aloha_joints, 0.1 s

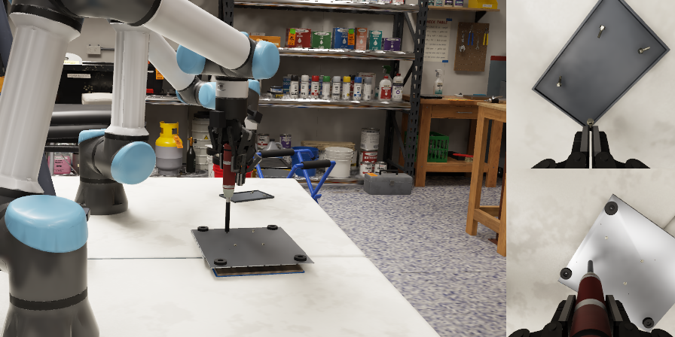R joints 45 17 92 108 90 6, 389 94 207, 0 0 -100, 62 -78 0, 32. L joints -33 4 129 127 87 -147, 468 515 74, -5 -8 -100, 92 -40 -2, 2. Camera 232 -1391 485, 14 97 -19, 99 -13 4
[-0.581, 0.066, 2.244, 2.216, 1.524, -2.566, 0.02, 0.780, 0.294, 1.597, 1.892, 1.569, 0.111, 0.37]

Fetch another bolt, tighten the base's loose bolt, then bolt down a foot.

[-0.564, 0.080, 2.196, 2.072, 1.464, -2.331, 0.00, 0.780, 0.297, 1.607, 1.906, 1.570, 0.111, 0.26]
